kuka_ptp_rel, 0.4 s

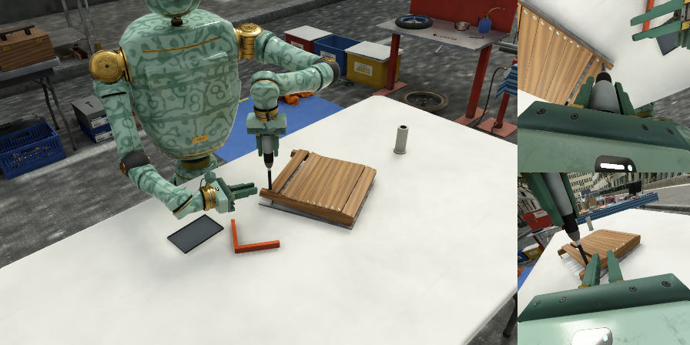R joints 36 2 -19 72 117 -88 126, 519 47 142, -1 99 -11, 100 1 0, 14. L joints 85 34 -74 108 127 -127 87, 457 132 210, -1 0 -100, -50 -87 0, 36. Torso joints 303. Base. Camera 1468 -292 893, -77 30 -57, 40 92 -6

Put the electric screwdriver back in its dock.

L: PTP_REL {A1 0.41, A2 -0.11, A3 -0.14, A4 -0.08, A5 0.35, A6 -0.02, A7 0.13}
L: GRIP(26.3)
